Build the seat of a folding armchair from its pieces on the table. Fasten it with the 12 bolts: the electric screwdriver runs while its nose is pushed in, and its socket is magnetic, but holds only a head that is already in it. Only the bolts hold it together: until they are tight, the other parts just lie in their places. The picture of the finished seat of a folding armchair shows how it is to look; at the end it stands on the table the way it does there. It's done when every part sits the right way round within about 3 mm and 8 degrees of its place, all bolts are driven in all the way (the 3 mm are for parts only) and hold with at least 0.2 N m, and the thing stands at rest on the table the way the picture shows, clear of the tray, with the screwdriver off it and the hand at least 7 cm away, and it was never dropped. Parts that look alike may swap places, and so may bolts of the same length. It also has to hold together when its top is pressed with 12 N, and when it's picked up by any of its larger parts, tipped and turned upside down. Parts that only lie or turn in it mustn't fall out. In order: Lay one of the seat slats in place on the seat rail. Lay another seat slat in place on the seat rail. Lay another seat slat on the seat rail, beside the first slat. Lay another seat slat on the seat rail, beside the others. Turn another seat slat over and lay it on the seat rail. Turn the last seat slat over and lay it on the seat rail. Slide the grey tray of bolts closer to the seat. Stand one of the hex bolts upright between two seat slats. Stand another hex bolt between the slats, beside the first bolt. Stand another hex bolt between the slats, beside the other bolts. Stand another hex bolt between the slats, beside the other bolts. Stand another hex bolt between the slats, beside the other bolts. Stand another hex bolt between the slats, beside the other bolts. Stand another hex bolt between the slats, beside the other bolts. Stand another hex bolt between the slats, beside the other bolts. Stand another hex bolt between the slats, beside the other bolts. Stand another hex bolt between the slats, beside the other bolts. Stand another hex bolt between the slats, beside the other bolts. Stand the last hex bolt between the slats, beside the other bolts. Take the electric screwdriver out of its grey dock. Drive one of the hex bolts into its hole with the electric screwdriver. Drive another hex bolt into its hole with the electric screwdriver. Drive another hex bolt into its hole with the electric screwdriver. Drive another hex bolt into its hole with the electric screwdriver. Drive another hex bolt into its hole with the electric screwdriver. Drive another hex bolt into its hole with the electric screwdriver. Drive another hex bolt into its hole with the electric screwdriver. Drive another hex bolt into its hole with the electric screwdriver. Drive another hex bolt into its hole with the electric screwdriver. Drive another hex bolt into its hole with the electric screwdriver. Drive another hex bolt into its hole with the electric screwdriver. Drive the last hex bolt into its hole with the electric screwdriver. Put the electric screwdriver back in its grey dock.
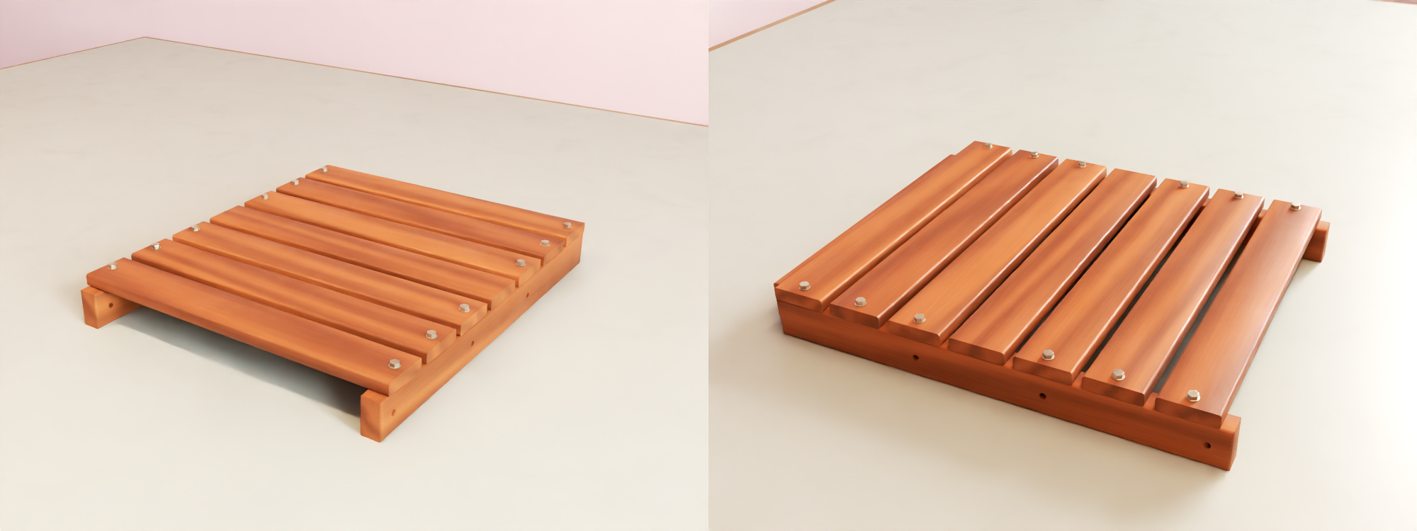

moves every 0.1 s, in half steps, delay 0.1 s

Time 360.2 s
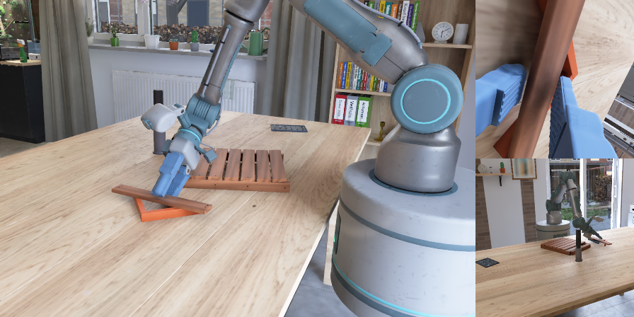C518 R456592454468562429475422443028e519469480

hold
hold
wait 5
R501496498500500500472
hold
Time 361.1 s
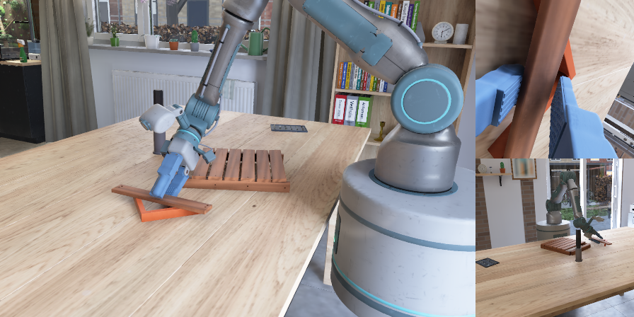C518 R456592454467562429475422443028e519469479

R502498501
hold
hold
hold
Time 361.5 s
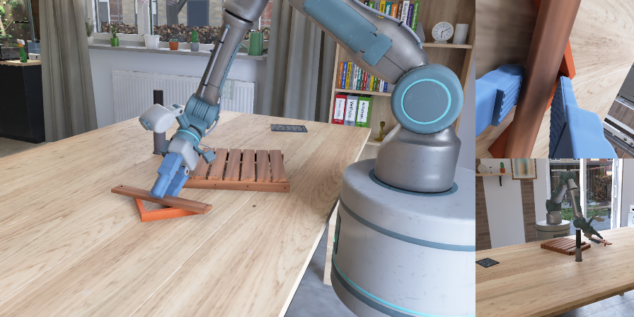C518 R456592454468562429475422443028e519469479

hold
hold
hold
hold
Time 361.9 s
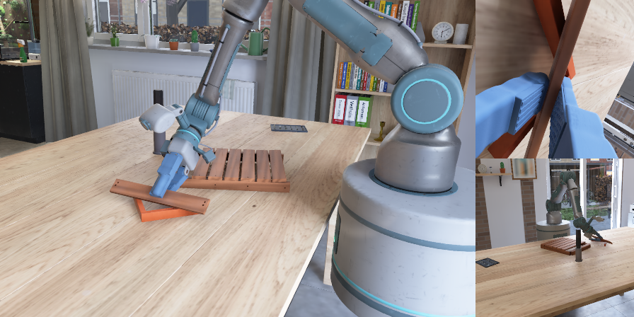C518 R456592454467562429475421443008e519469479

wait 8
R502496499
R502492501505502497500
R501488502512500495500
R503486503524500490500
R503488505535500485500
